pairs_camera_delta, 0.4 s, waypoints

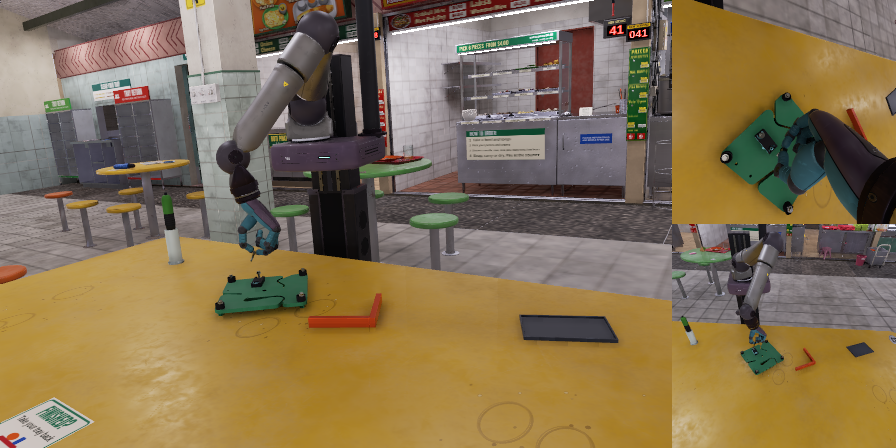R -194 75 1247, -30 95 6, 92 28 26, 0, tips 17 35 106, 19 56 108, 7 43 70, -10 41 62, -21 39 56. Base. Camera 421, -8 -97 -22

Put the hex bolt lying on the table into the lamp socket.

position x=+5 y=+12 z=-21 rotation rx=+9.2 ry=+15.0 rz=+10.0 thumb thumb_x=+0 thumb_y=+1 thumb_z=+0 index index_x=+0 index_y=-1 index_z=-1 middle middle_x=+0 middle_y=+0 middle_z=+0 ring ring_x=+0 ring_y=+0 ring_z=+0 little little_x=+0 little_y=+0 little_z=+0 | base forward=+0 left=+0 turn_left=+0.0
